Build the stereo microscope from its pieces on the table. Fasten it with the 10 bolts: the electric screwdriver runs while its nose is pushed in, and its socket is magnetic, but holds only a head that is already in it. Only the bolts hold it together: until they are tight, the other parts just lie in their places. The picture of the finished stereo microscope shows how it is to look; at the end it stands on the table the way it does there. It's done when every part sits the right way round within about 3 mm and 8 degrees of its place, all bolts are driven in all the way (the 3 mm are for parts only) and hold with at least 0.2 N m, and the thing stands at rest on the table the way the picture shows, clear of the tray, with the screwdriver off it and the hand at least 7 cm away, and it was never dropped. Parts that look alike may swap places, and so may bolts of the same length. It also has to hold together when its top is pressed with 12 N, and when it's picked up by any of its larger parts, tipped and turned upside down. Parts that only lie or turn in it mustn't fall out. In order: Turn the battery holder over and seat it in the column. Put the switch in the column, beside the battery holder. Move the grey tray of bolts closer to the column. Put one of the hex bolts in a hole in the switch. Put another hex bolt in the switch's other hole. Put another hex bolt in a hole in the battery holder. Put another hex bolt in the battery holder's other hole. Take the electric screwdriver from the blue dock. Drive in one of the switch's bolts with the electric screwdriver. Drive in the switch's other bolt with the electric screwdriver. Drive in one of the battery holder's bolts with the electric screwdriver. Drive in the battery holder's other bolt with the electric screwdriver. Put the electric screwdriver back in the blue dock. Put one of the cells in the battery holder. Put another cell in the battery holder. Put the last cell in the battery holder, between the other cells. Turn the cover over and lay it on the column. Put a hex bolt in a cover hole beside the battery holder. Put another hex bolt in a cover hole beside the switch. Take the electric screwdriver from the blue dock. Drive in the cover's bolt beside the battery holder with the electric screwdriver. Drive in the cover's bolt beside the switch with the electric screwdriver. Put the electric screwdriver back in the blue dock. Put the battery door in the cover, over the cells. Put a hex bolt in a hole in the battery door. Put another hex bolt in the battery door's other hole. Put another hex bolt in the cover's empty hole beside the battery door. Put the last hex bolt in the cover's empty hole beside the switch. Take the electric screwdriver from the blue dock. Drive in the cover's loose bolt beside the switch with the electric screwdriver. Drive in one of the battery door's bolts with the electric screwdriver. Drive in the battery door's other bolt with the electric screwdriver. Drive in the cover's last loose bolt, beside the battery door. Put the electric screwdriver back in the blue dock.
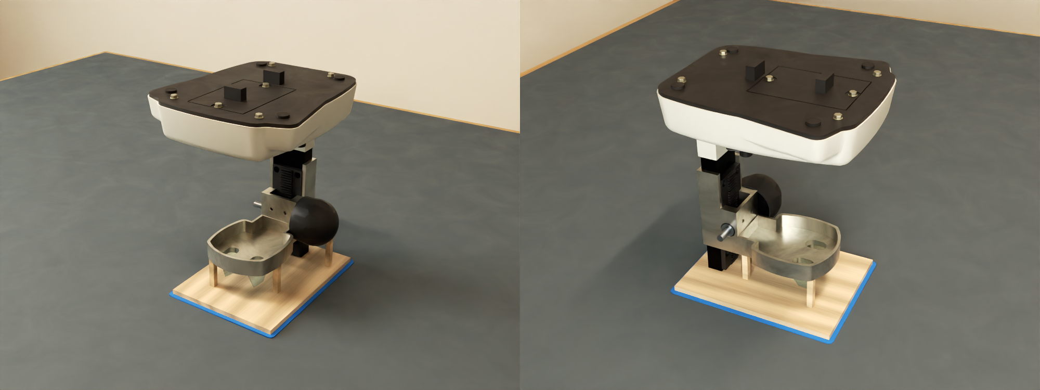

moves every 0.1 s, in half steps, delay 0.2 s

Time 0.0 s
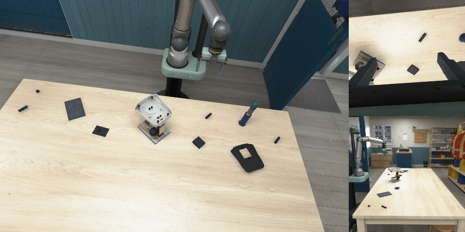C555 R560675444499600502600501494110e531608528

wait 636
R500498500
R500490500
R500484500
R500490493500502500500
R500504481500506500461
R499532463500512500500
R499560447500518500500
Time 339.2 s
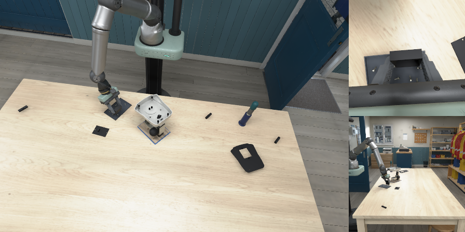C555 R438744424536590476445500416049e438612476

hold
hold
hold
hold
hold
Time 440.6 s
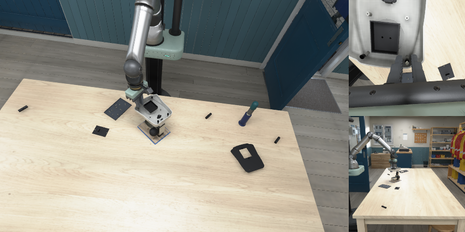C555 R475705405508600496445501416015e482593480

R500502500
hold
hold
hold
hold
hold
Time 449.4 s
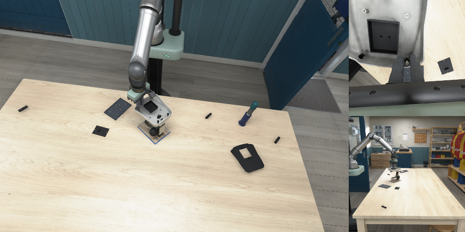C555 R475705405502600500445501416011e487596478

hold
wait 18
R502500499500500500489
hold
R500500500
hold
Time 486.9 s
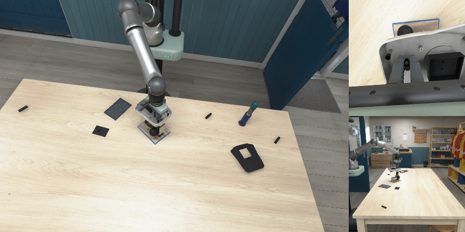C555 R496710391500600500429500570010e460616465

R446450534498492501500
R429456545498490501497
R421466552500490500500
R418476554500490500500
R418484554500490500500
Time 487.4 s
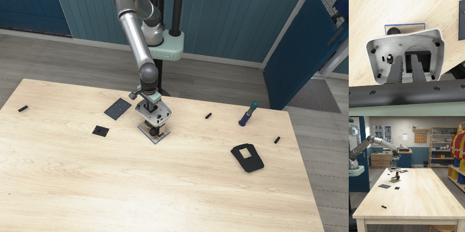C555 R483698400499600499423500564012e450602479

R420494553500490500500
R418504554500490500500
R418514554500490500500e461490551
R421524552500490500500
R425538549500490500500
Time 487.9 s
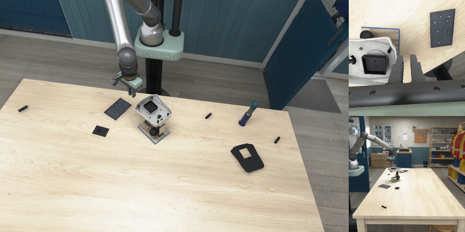C555 R462695413500600498418501557012e441595491

R428550547501490502500
R434564542501490502500
R443576534498490501500
R454584528498490501500
R462590523500490500500
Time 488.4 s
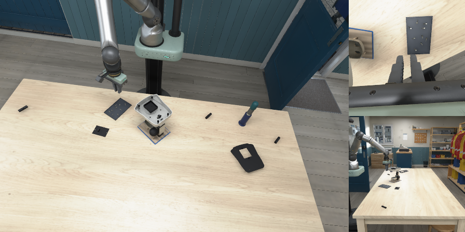C555 R442707426499600498413500549012e431597500

R473596516500490500500
R480598514498490501500
R487594510498490501500
R490586506498492501500
R495564503498494501500
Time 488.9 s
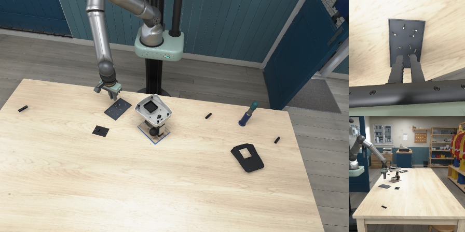C555 R432733432500600497408501540012e422608494

R498536501498496501500
R500516500
hold
hold
hold
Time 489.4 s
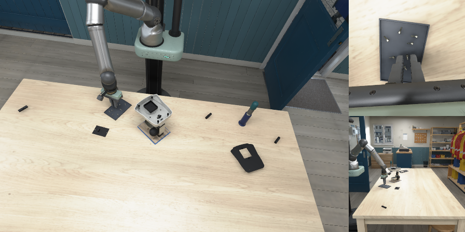C555 R431748433499600496406501535012e420617488

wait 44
R500502500
R500506500500500500503
R500516500
R500528500500498500495
R500532500
R501528502
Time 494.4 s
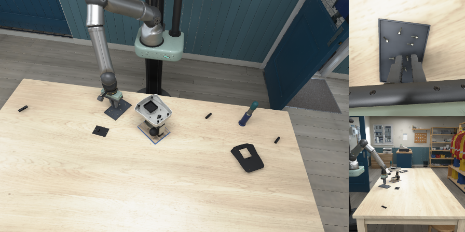C555 R431749433499600496406501535015e420618487

R501522502
R500514500
R499508498
hold
hold
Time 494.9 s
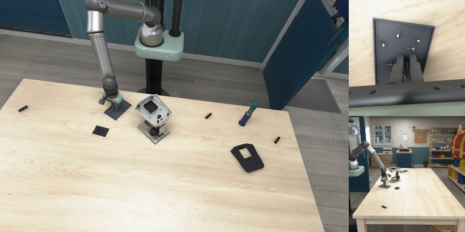C555 R431756433499600496406501534010e420623484

hold
R499502498500500500490
hold
hold
hold
hold
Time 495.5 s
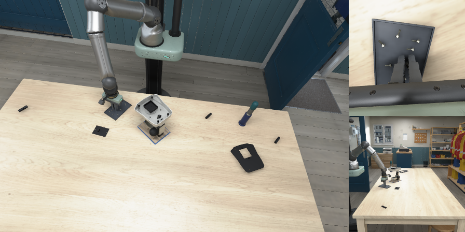C555 R431756433499600496406501534006e420623484

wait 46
R502500499
R503494501
R501484502
R500470500498502504500
R501454497496506509500
R507434496491510517500e555432507
R510414494487514524500
R519404493483518531500
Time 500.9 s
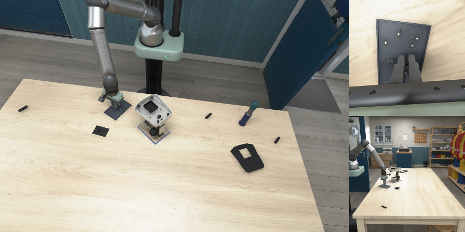C555 R431750433496600495407498536006e423617485

R530402492482522532500
R538404489480522533500
R542406489477520532500
R550410486476518530500e589454528
R555416486476518530500
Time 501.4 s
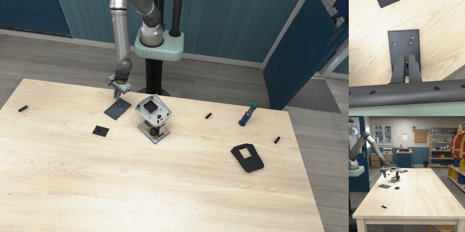C555 R438724431468593481417482554006e454593489

R561420485475518529500
R567422483472518528500
R571428486471516529500
R574434484471514529500
R580442482471514529500
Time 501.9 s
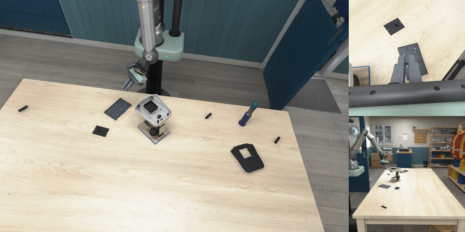C555 R454700427440573468434477572006e475584496

R588452483470514527500
R588478483468512528500
R586504484466510529500
R569534487467508527500
R546558491469508523500e567588425
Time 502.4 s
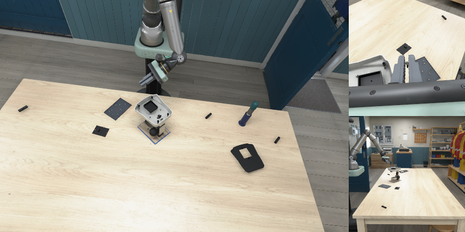C555 R477686423420544459449485585006e492588491

R523562496478504518500
R508550498488502512500
R501532502
R500518500
R500508500
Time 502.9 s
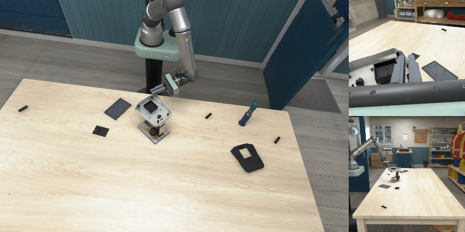C555 R488699421412517457456498590006e509609474

hold
hold
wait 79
R500502500
hold
R500504500
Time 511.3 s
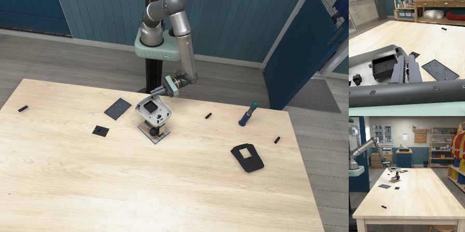C555 R488701421412517457456498590006e509609474

R501508502
R501512502
R498510501
R498508501
R500506500
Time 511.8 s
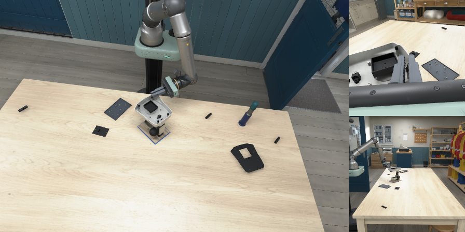C555 R488703421412517457456497590006e510611473

hold
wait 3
R498502501
R497502499
hold
hold
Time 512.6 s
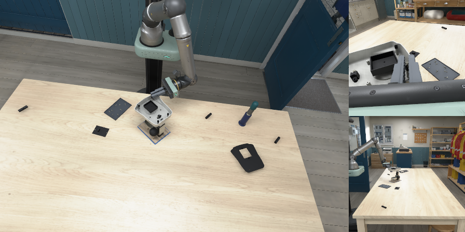C555 R488703421412517457456498590006e510611472

hold
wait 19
R500500500500500500514
R500500500500500500509
hold
R500500500
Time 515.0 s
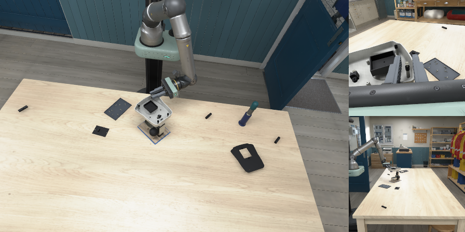C555 R488704421412517457456498590018e510611472

hold
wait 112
R500500500500500496500
R500500500505500488500
R497500499512500474500
R497500499521500457500
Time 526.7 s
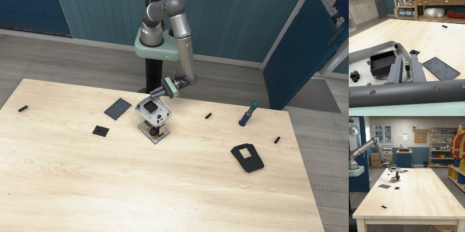C555 R488704421412520457455498590015e509611472

R497500499526502445500
R498502501528502441500
R498502501530500438500
R498502501529500436500
R499502498528500437500e402474531
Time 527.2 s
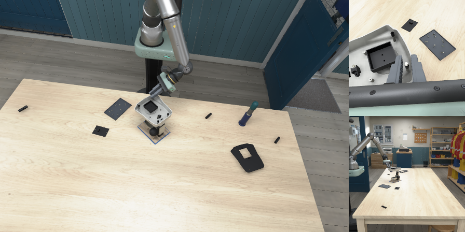C555 R487704421431565467456498590015e493596481

R501504497529500439500
R499504498529500439500
R499504498528500441500
R499502498522500454500
R500502500513500471500
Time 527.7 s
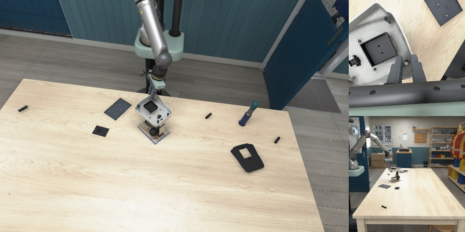C555 R486705420485598492455500589015e461591488

R502502503507500484500
hold
R500502500
hold
hold
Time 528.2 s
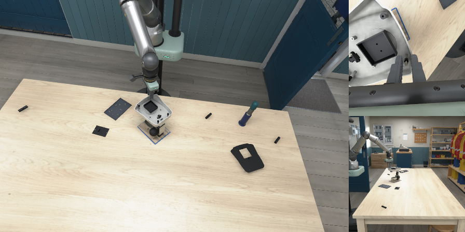C555 R486705421499600498455501589015e453594487

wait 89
R500500500500500500496
hold
R501502497
hold
R502502499
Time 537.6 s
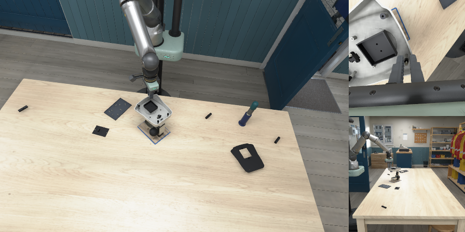C555 R486705420499600499455501589011e453594487

R500502500
hold
hold
hold
hold
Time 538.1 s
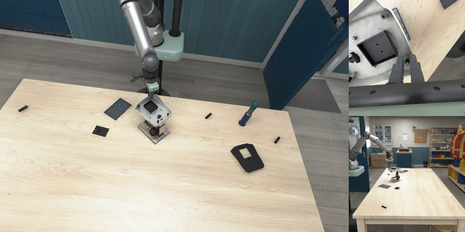C555 R486706420499600499455501589011e453595486

hold
hold
hold
hold
hold
hold
hold
hold
hold
hold
hold
hold
hold
hold
hold
hold
hold
hold
R500500500500500500489
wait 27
R500496500
R500488500
R500480500500502500500
R500474500500510500500
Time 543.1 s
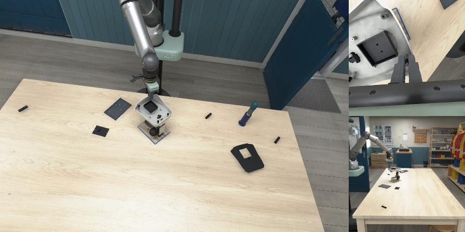C555 R486705420499600499455501589006e453595487

R502472499500522500500
R505474492500540500500
R508476486501556502500
R512482481503566501500
R516488479500572500500
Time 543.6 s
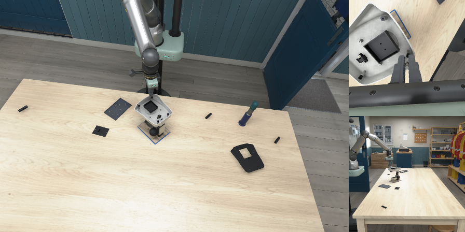C555 R487699420498600498472501596006e456591490

R516494476500574500500
R517496474500572500500
R517502474500572500500
R518504475500570500500e524510481
R518504475500570500500
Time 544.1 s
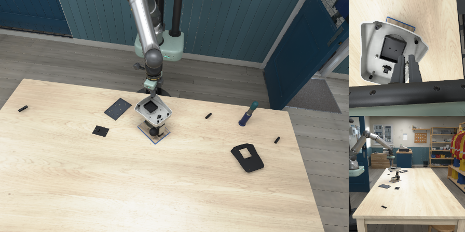C555 R491696414498600501538500592006e464591487

R516506476500568500500
R519506477500568500500
R517506478501568502500
R514508477501568502500
R514512477498568501500
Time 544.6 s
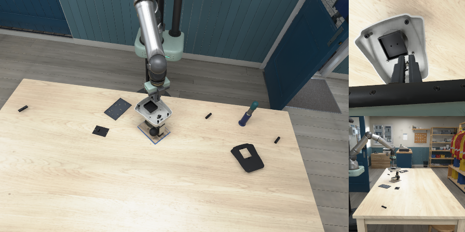C555 R496697408499600502588500548006e472594482

R516514479498570501500
R516514479500572500500
R514518480500572500500
R513522483500570500500
R511524487500566500500
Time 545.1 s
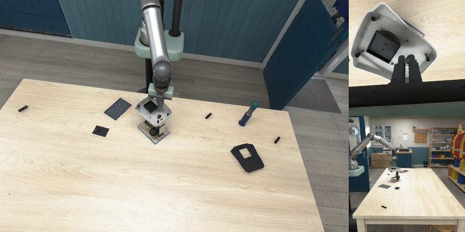C555 R500700402499600503599501483006e480598477

R507524491500558500500e513514487
R501522495500538500500
R501522497498520501500
R502516499498510501500
R500508500
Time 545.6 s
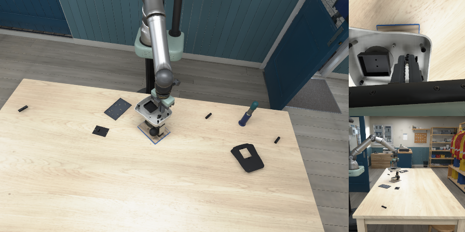C555 R502706399501600503575501434006e485602474

hold
hold
R500500500
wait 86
R500502500
R500504500
R503508501
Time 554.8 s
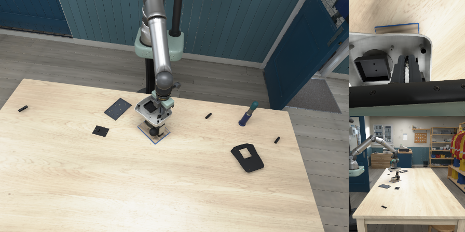C555 R503709398500600502572501430006e486603473

R503508501
R503506501
hold
hold
hold
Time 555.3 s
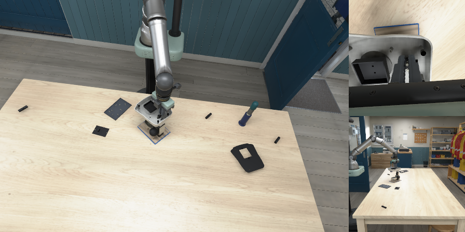C555 R503710398500600502572501430006e486604472

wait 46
R499504498
R499510498e497512499
R500512500
R500508500
hold
hold
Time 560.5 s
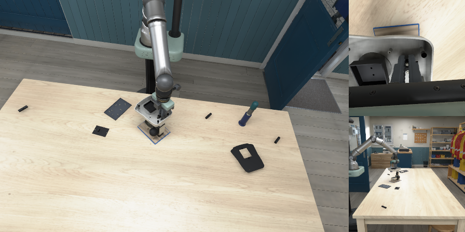C555 R503712398500600502572501430006e486606472

R500500500
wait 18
R500500500502500499514
R500500500502500499504
hold
hold
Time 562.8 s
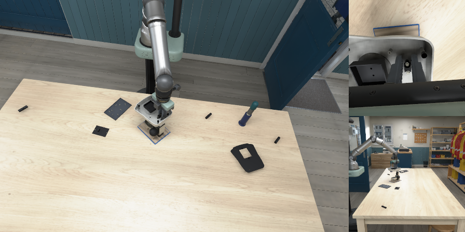C555 R503712398501600503572501430014e486606472

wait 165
R500498500
R500494500
R500488500
R498480501
R490470503
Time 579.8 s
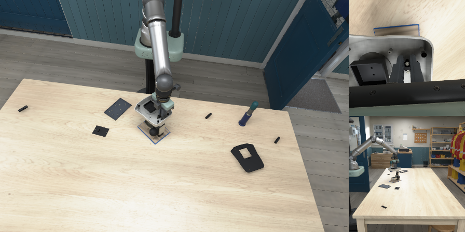C555 R503711398501600503572501430010e486606472

R477460509500502500505
R454452516
R433450524500502500497
R415458530
R410470533500502500500
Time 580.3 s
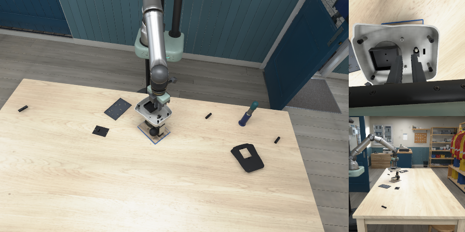C555 R496701401501600502571501430015e483600477

R407482532502504499500
R407492532
R406500533500502500500
R408508534500504500500
R410518533
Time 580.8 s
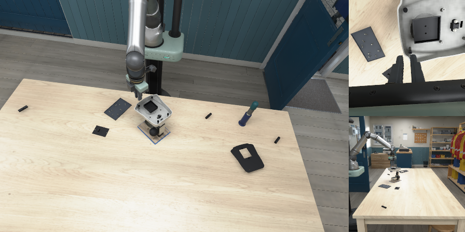C555 R468695411501600502569501428012e471591488

R411532530
R415544530500502500500
R424556529500504500500
R435568524501504502500
R446578518
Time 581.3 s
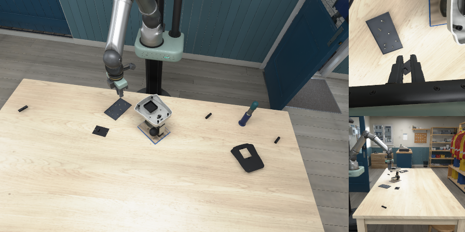C555 R446703418502600503567501426012e463591489

R455584515500502500500
R465588512500504500500
R475592508500504500500
R482594506e471556466
R487592505500502500500
